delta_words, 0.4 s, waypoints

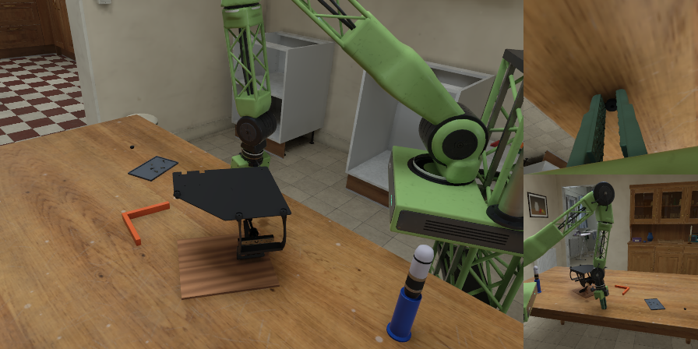R -17 644 1045, -10 99 14, -82 0 -58, 16. Base. Camera 643, 3 48 88, 100 -5 0

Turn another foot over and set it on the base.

R up 1 tipaway 0 close 6
